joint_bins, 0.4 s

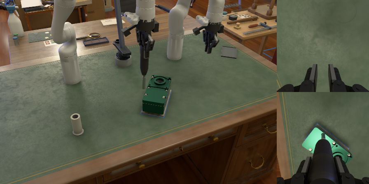R joints 23 23 -18 77 8 81 49, 446 -68 316, 0 -1 -100, -100 0 0, 35. L joints -38 13 -47 114 11 58 84, 385 318 221, 0 0 -100, -99 16 0, 17. Camera 1319 -482 829, -73 32 -60, 40 91 0

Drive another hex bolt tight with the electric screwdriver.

130 130 128 130 129 124 126 76 128 128 128 128 128 128 128 52
